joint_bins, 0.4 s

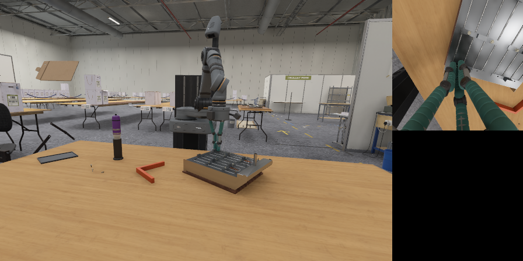R joints -57 36 19 120 -12 47 69, 430 247 836, 0 1 -100, 87 49 1, 6. Torso joints 645. Base. Camera 1297 303 1086, -97 -18 -19, -19 98 2

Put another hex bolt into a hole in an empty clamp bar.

128 128 127 128 128 129 128 40 128 128 128 128
